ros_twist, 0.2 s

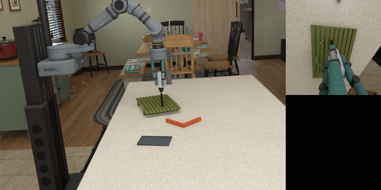R 633 -50 177, 0 0 -100, -45 -89 0, 33. Base. Camera 703 -1901 631, -9 96 -27, 99 7 -8

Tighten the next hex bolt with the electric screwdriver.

twist: {linear: {x: 0.000, y: 0.000, z: 0.000}, angular: {x: 0.00, y: 0.00, z: 0.00}}
gripper: {position: 0.000}
cmd_vel: {linear: {x: 0.000, y: 0.000}, angular: {z: 0.00}}
